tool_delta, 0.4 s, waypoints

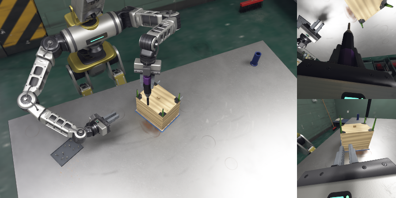R -178 1214 740, 72 22 66, 69 -18 -70, 14. L -15 1001 767, -3 95 -30, 99 -1 -12, 34. Base. Camera 2148, -1 82 57, 100 1 0

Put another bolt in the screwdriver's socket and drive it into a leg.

R477476469521481480497 L516579516500500499490 B500500500
